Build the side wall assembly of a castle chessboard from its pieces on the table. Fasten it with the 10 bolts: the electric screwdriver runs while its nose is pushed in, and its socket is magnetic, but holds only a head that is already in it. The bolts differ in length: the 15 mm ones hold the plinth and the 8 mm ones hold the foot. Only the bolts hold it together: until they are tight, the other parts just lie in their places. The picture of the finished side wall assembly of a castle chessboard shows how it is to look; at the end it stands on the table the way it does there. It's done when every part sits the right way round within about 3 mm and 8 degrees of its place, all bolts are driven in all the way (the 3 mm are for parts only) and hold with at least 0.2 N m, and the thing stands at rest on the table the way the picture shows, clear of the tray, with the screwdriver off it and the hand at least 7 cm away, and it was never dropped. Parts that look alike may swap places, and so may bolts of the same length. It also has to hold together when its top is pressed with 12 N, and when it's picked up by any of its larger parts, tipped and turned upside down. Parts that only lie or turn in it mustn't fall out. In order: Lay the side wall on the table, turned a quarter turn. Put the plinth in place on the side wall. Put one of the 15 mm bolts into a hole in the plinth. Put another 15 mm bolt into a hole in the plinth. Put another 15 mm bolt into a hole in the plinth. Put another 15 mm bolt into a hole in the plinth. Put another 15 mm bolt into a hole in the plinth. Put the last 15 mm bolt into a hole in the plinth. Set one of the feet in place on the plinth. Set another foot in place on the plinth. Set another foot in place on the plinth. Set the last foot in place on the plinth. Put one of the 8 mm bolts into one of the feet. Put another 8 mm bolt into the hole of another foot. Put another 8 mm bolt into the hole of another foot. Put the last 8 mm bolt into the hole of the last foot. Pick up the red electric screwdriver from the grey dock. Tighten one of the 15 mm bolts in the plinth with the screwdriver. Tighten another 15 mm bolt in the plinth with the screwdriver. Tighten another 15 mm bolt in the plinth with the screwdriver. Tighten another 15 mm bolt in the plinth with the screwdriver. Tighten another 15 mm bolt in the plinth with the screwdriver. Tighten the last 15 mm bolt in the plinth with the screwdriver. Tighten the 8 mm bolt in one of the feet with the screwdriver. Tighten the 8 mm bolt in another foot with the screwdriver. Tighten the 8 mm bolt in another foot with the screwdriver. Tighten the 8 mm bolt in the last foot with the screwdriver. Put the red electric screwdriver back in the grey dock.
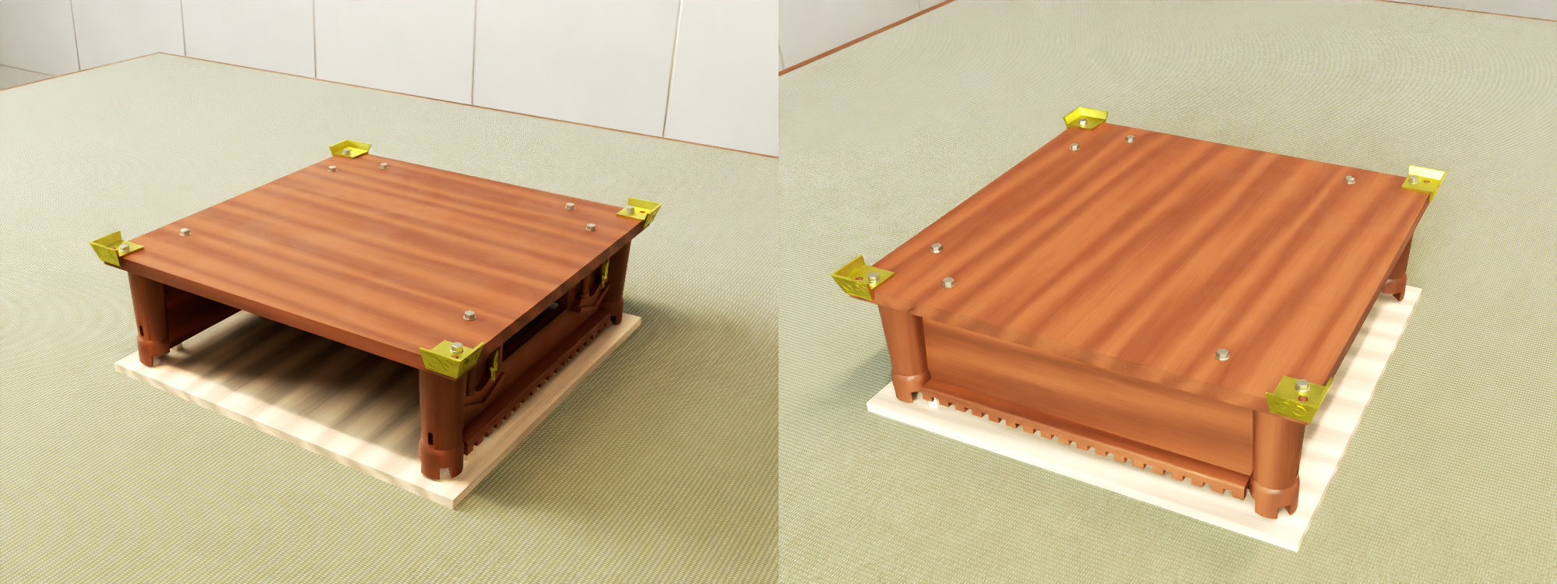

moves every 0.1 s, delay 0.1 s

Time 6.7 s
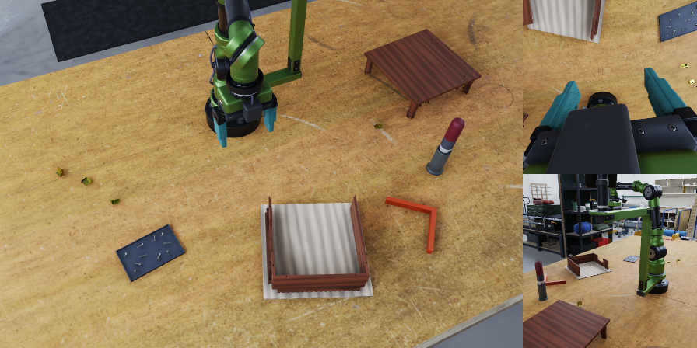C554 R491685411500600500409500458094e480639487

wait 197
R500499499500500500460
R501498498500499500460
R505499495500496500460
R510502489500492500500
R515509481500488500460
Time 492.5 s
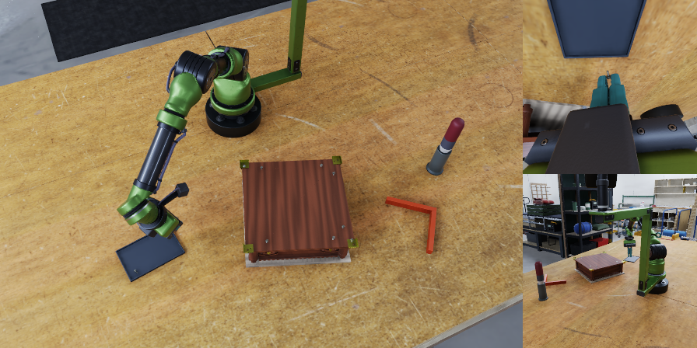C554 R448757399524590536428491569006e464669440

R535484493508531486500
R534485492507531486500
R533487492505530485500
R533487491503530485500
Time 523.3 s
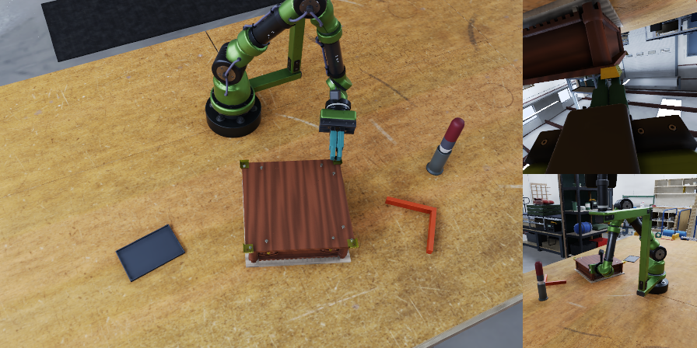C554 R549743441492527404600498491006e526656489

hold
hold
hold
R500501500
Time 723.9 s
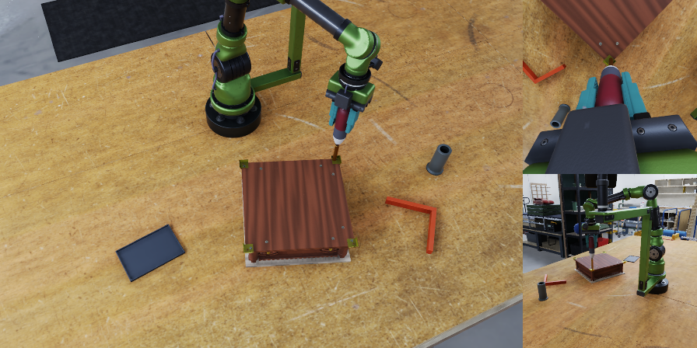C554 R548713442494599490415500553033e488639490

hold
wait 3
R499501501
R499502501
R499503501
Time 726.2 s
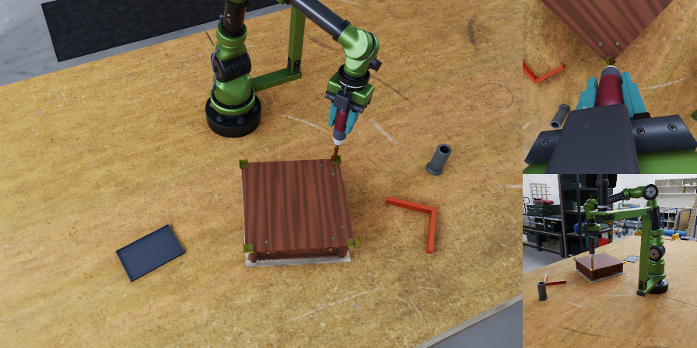C554 R548713442495599490415501553033e488639490

hold
hold
R499504500
hold
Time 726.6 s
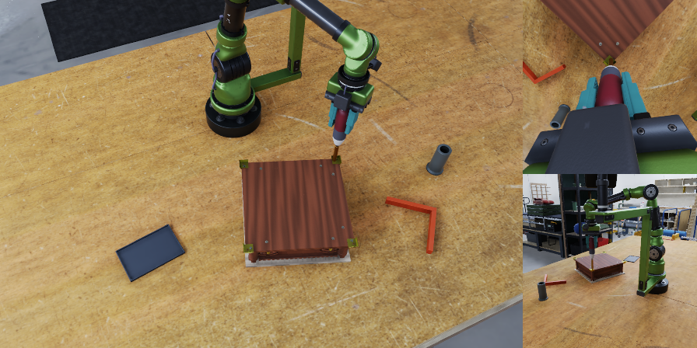C554 R548714442495599490415501553033e488639491

hold
hold
hold
R499504501
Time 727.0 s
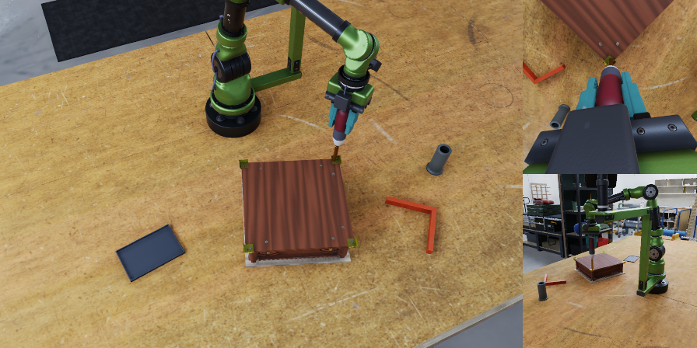C554 R548714442495599490415501553033e488639490

hold
hold
hold
hold
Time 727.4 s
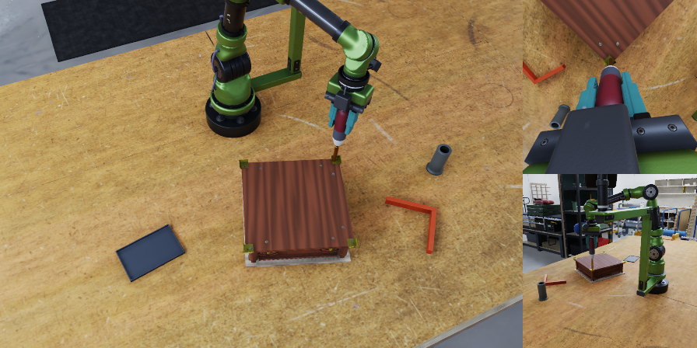C554 R548714442495599490415501553033e488639490

hold
hold
hold
hold
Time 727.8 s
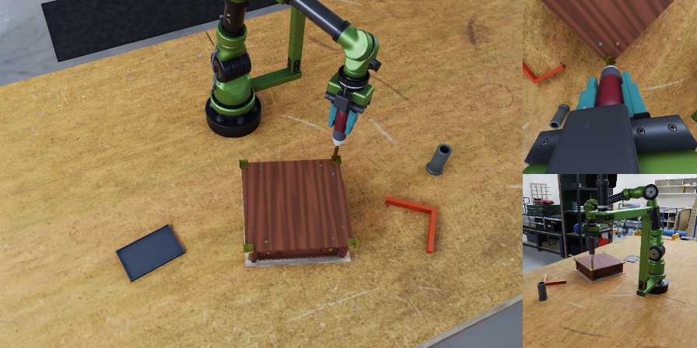C554 R548714442495599490415501552033e488639490

hold
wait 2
Re504500501
hold
hold
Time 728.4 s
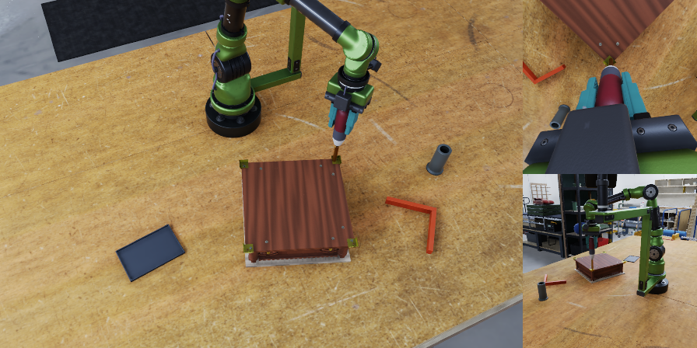C554 R548714442495599490415501553033e488639491

hold
hold
hold
hold
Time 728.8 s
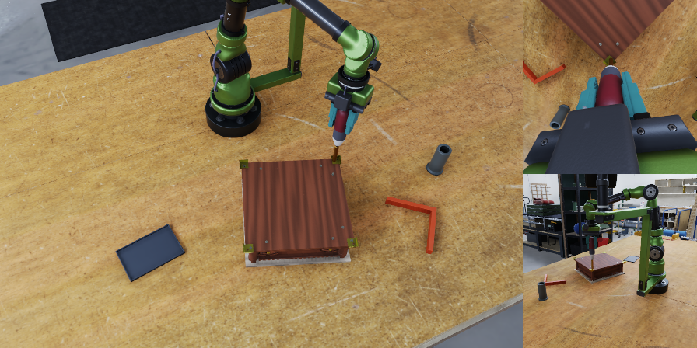C554 R548714442495599490415501553033e488639491

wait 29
R500502500
R502501500501500503500
R506501500500500505500
R509501501499500508500
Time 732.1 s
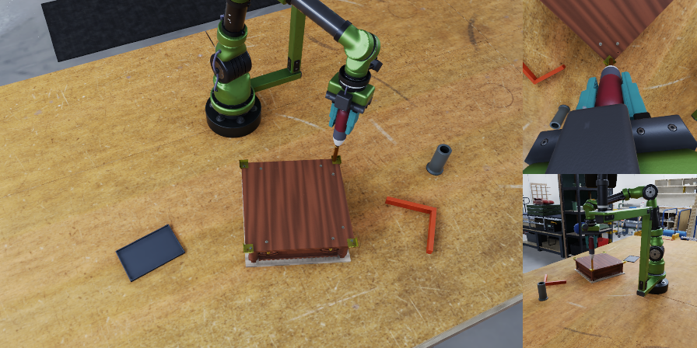C554 R548714442493599490415500553033e489639490

R514501502499500512500
R517502502499500514500
R517503502499500515500
R517504501498500514500
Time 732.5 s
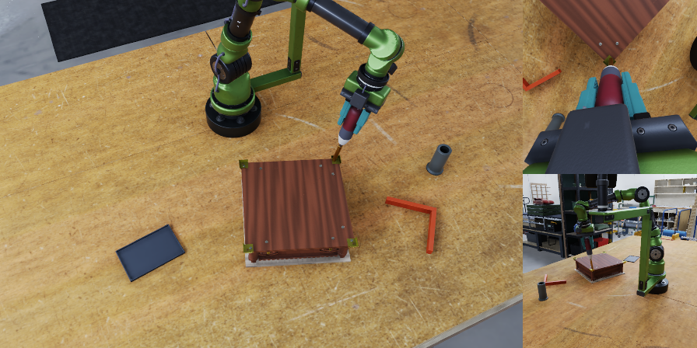C554 R554714443477597488416486553033e498643483

R517504501498500514500
R515502501498500512500
R511496501498500508500
R508490500498499504500
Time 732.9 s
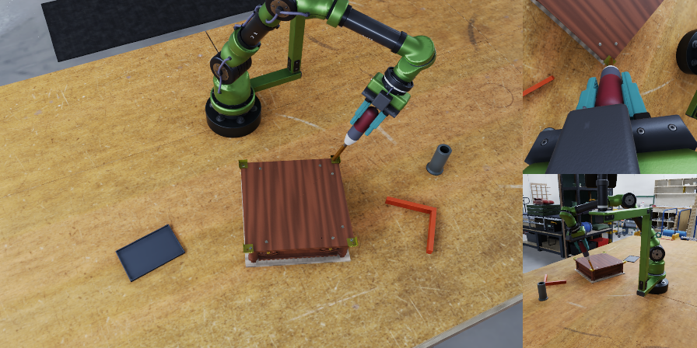C554 R561715444457589486421470554033e513650478

R509487501499496500500
R512485501500492496500
R520486501500486492500
R527488501500480489500
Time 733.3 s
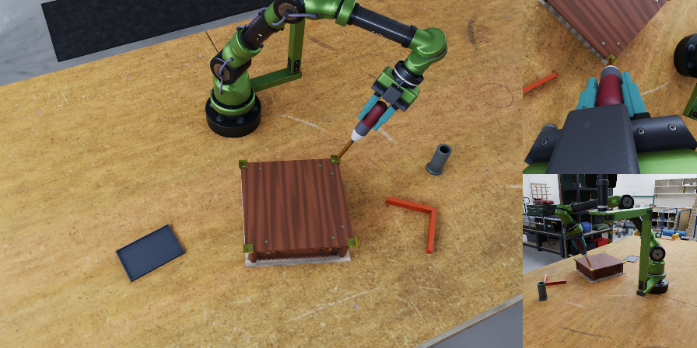C554 R565710444457589482418470549033e516651479

R531490502500477489500
R533492503501476489500
R534494504503475490500
R535495504503474491500
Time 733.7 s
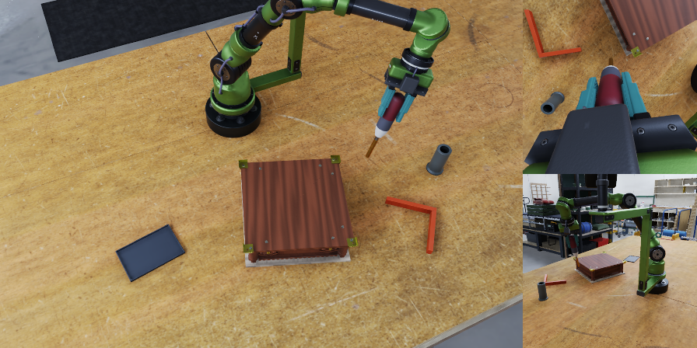C554 R578706445480594473403485519033e514650480

R535495505503474492500
R536495506504474493500
R536496507504473495500
R535497507503473496500
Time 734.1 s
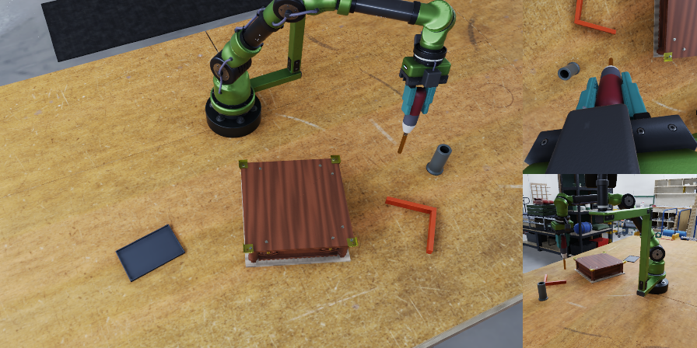C554 R593704448501597474402496480033e516651478

R535498507502473497500
R534498506502473498500
R534500506502473499500
R533501507501474499500
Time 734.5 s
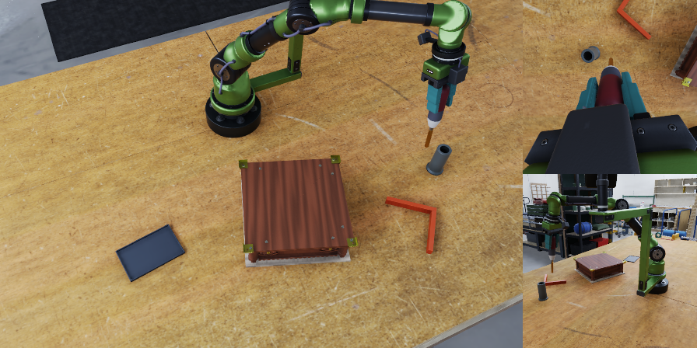C554 R608704451514597482418502443033e524658475

R527505506500479499500
R520508504500484500500
R512509502501490501500
R506509501
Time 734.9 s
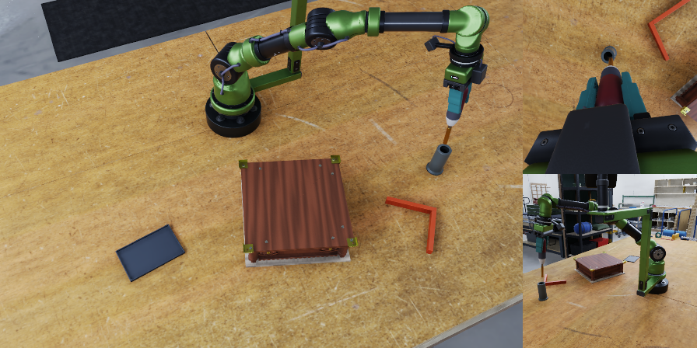C554 R620706453519597489440503420033e534668475

R503506499500499500500
R501504499
hold
R500499500
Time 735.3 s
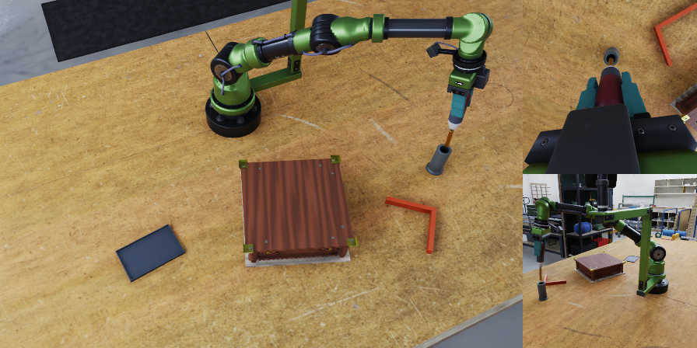C554 R622709453519598490444503418033e536671475

hold
hold
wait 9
R500501500500500501500
R501503500
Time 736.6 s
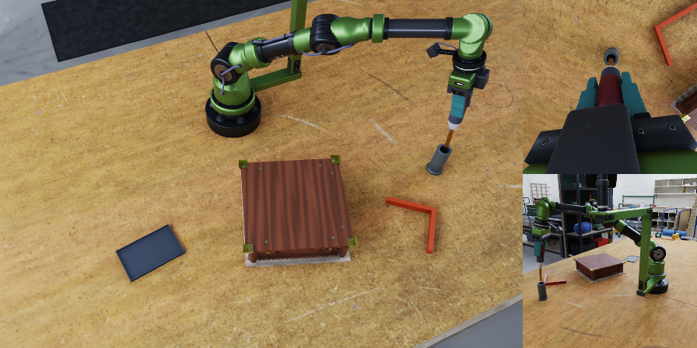C554 R622709453519598490443503418033e536671475

R502506500
R502508500500500501500
R502509499
R502509500500500501500
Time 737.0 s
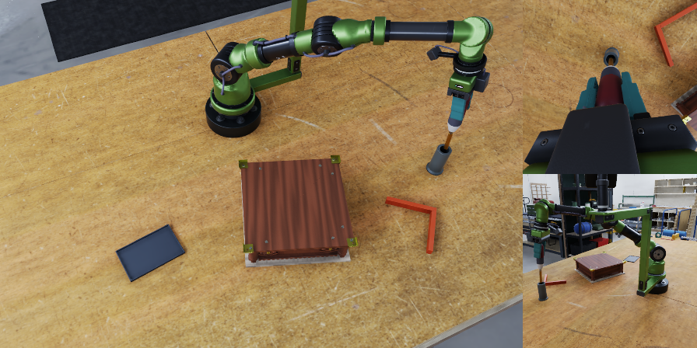C554 R622712453518598490443502418033e538673475

R502509500501500501500
R502508500501500501500
R502508500500500501500
R501507500500500501500
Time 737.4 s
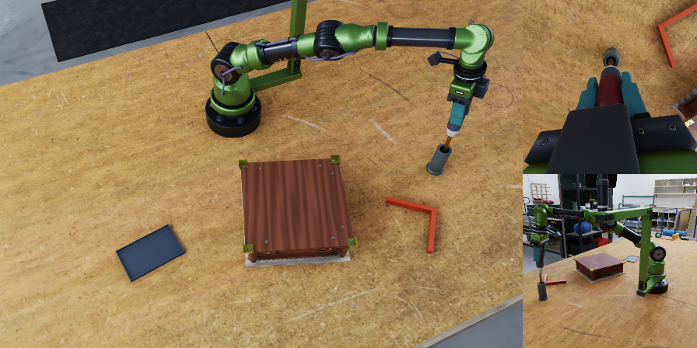C554 R623716453516598491443502418033e539675475

R501508500
R501509500501500501500
R502512500501500502500
R502514499500500502500
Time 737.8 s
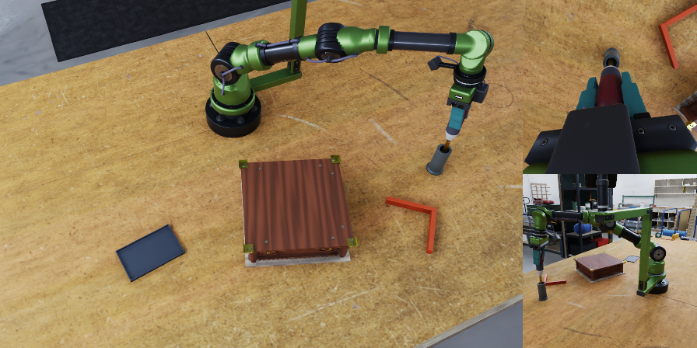C554 R624720453515599492443501418033e540677474

R501514498
R501513499500500501500
R501511499501500501500
R501509500501500501500
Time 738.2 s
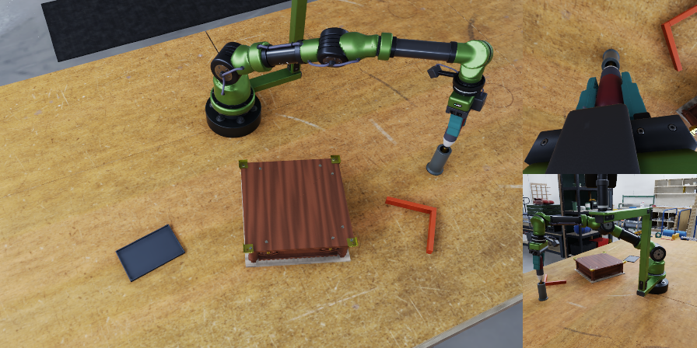C554 R625727453512599492443500418033e542680474

R501507499
R501505500500500501500
R500504500
R500504500
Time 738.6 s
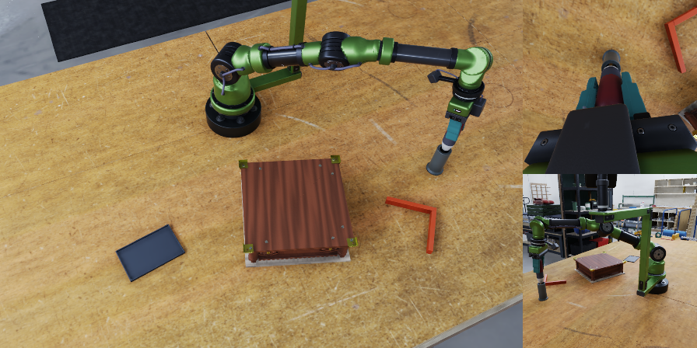C554 R625730452511599493443500418033e543683474

R500503500
R500503500
R500503500
R500504500500500501500
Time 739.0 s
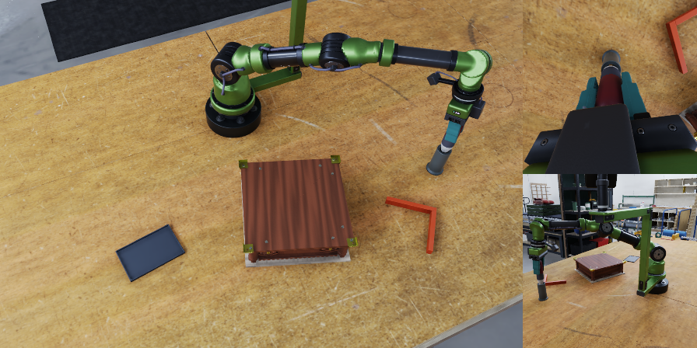C554 R625732452511599493443500418033e543683474

R500503500
R501502500
hold
hold
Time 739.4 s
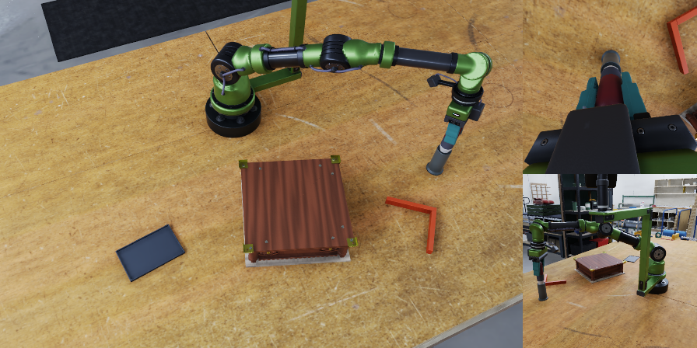C554 R625734452509599493443499418033e544684474

hold
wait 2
R501500500500500499523
hold
hold
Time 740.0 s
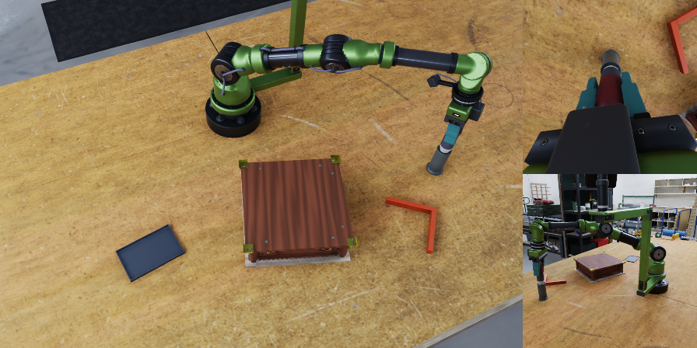C554 R625734452510599493443499418033e544684474

R501500500500500500500
hold
R500501500
hold
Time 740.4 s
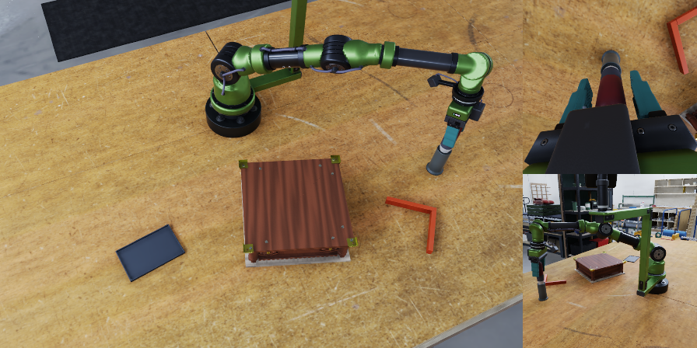C554 R625734452509599493443499418056e544685474

hold
R500499500
R500498500
R499494500500500499500
R498487501
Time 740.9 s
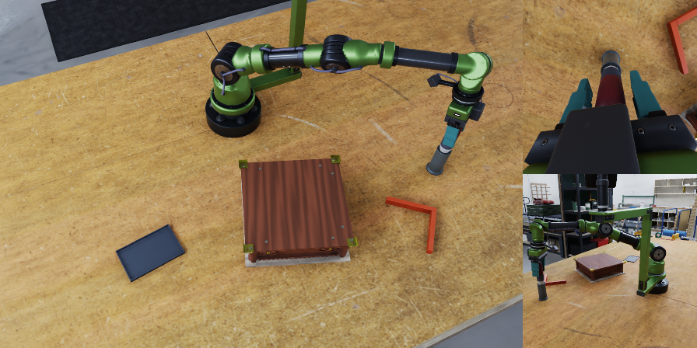C554 R625733452510599493443499418056e544684474

R497479501499500498500
R497474502499500497500
R496470502499500497500
R494469502499500497500
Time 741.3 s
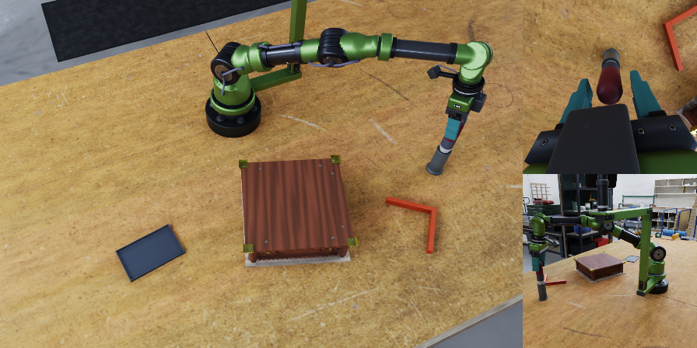C554 R624725453513599492443501418056e541679474

R494470501499500497500
R496474501499500497500
R498481502499500498500
R499488501
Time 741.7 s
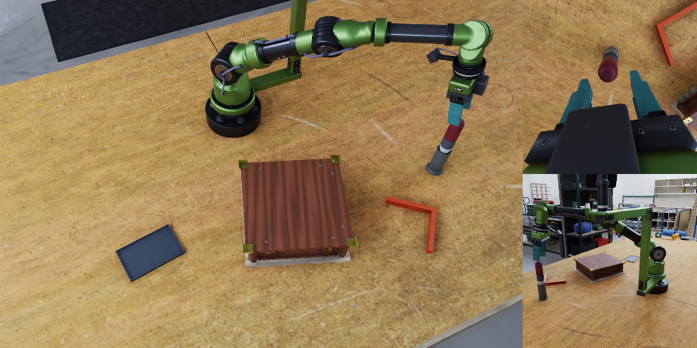C554 R622713453517598490443502418056e538672475

R499494500500500499500
hold
hold
hold
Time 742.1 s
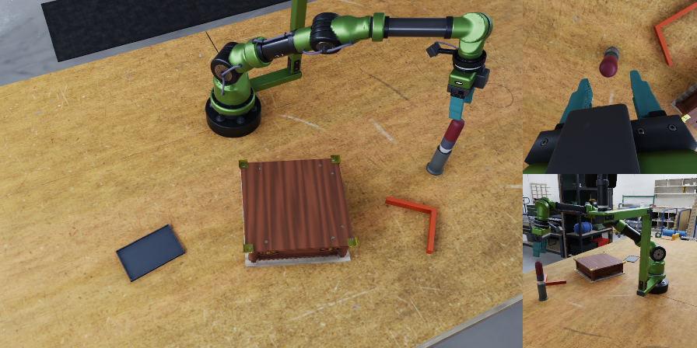C554 R622709454519598490443503418056e537671476

hold
hold
hold
hold
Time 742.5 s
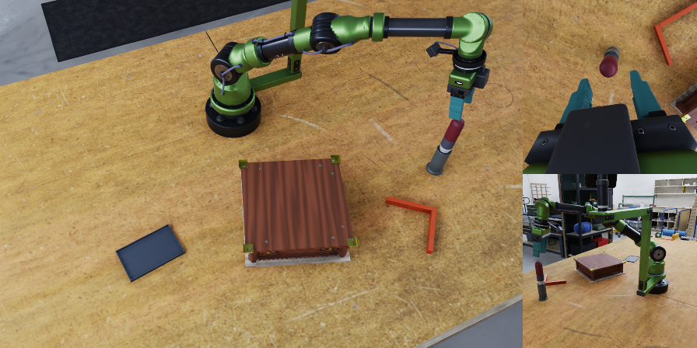C554 R622709454519598490443503418056e537671476

hold
hold
hold
hold
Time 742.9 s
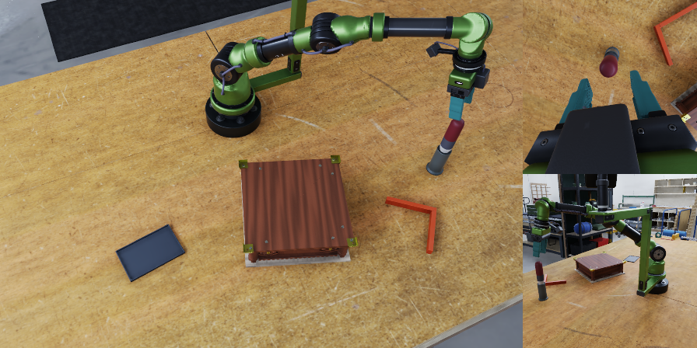C554 R622709454519598490443503418056e537671476

done
